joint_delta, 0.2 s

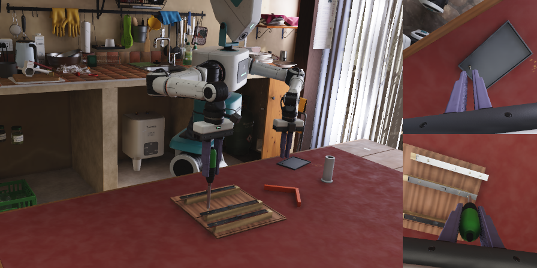R joints 88 110 -83 82 -90 95 5, 219 -698 183, 0 -1 -100, -54 -84 1, 30. L joints 82 7 -99 94 -98 80 -149, 380 -44 52, 0 -2 -100, 85 53 -1, 12. Torso joints 344. Base. Camera 569 -1943 702, -28 91 -29, 95 31 5

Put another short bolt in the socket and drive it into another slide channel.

R500501495499505494499490 L490499487497486490492500
